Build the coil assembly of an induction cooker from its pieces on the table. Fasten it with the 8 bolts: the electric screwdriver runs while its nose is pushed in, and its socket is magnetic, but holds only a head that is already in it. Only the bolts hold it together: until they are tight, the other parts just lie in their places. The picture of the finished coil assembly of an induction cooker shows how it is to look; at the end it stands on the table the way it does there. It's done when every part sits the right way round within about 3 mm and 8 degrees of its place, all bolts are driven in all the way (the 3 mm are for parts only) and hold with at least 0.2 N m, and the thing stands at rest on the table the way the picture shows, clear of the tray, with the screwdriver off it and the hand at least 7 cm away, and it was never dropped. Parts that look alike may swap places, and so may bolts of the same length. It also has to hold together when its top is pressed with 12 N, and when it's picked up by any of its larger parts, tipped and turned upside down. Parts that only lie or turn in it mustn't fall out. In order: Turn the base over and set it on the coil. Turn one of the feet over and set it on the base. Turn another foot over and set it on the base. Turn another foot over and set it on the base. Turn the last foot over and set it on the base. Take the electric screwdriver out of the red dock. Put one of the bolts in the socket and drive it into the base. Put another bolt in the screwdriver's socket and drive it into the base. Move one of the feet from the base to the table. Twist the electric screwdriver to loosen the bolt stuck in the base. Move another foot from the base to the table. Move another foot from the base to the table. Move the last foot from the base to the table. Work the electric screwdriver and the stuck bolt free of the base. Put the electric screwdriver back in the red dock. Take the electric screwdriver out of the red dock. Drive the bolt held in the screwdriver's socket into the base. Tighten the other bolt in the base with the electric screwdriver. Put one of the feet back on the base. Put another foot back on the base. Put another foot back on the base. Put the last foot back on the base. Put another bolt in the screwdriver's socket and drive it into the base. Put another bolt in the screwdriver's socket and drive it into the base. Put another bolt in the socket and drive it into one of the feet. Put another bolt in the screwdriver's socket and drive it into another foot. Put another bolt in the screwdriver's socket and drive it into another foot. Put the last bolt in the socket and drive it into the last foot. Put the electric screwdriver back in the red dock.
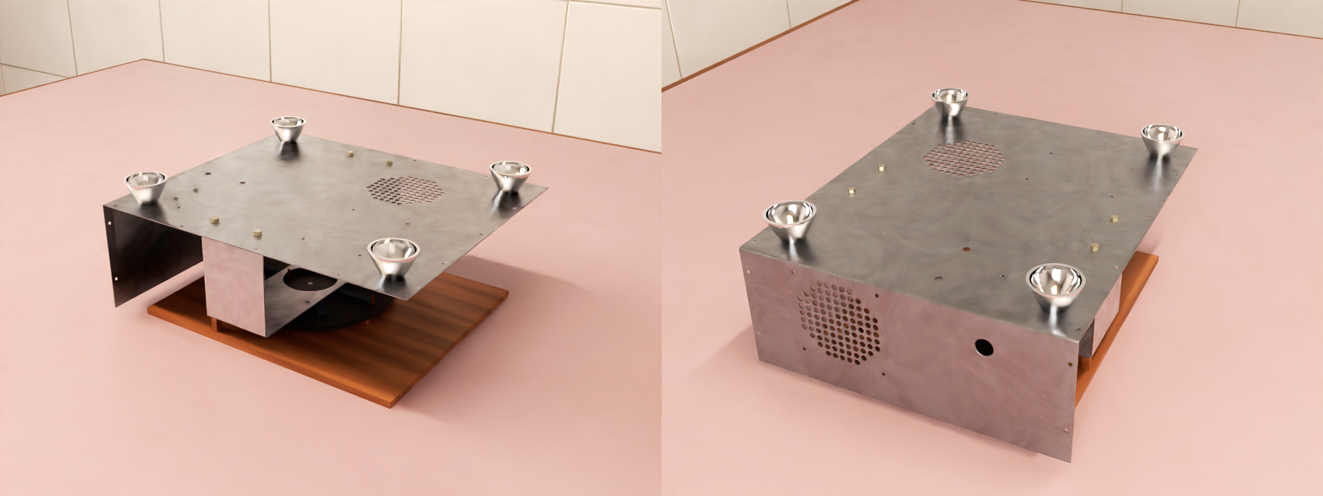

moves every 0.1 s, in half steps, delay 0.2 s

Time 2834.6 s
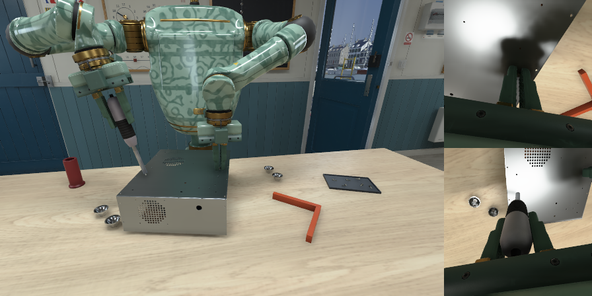C521 R442531370523597504596476516031e370479408 L499566380500600499599500516006e555479413

R502500499502500496500
hold
R504498500501500497500
hold
hold
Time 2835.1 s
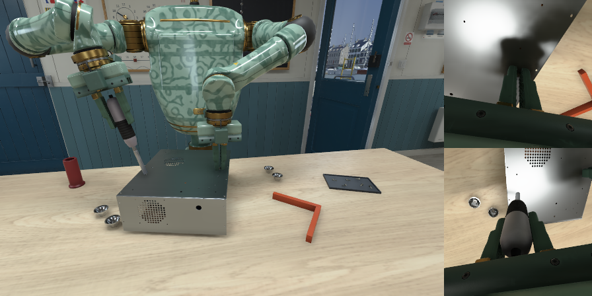C521 R442531370524597505596476515031e370480408 L499566380500600500599500516006e555479413

R503498498
hold
hold
hold
hold
